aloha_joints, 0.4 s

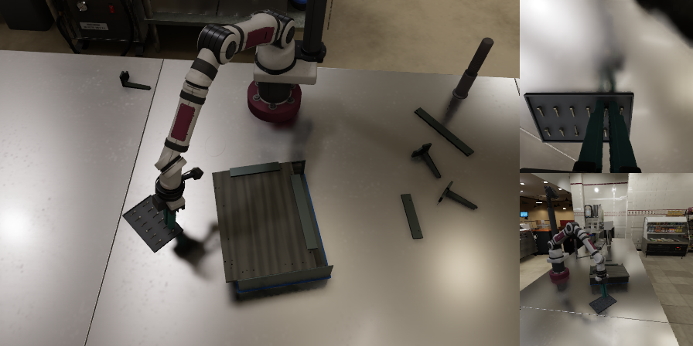R joints 26 55 82 -18 38 19, 459 -250 17, 13 -15 -98, 75 66 0, 6. Camera 981 36 1108, -54 -5 -84, -8 100 0
[0.462, 0.957, 1.428, -0.317, 0.665, 0.329, 0.07]

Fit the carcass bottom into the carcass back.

[0.464, 0.913, 1.422, -0.289, 0.741, 0.306, 0.00]
